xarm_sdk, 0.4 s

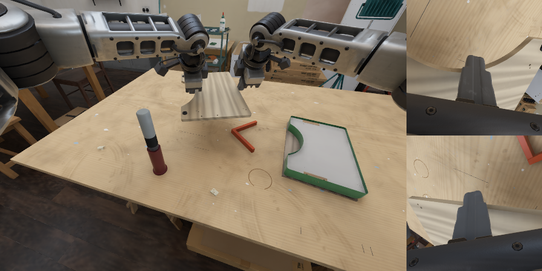R 661 -91 196, 51 9 -85, -84 -15 -52, 0. L 628 80 194, 52 10 -85, 83 17 53, 0. Base. Head 4 42. Camera 124 6 438, 74 5 -67, 7 -100 0
right.set_servo_cartesian([660.6, -91.2, 195.6, -148.6, -0.1, -79.8])
right.set_gripper_position(0)
left.set_servo_cartesian([627.9, 79.7, 193.7, 148.2, 0.3, 101.7])
left.set_gripper_position(0)
base.move(0.0, 0.0, 0.0)
head.move(4.0, 42.0)

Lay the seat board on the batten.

right.set_servo_cartesian([654.9, -80.2, 197.7, -148.3, 1.8, -78.2])
left.set_servo_cartesian([627.2, 59.2, 196.5, 147.9, 2.3, 99.1])
base.move(0.0, 0.0, -3.0)
head.move(3.8, 42.0)
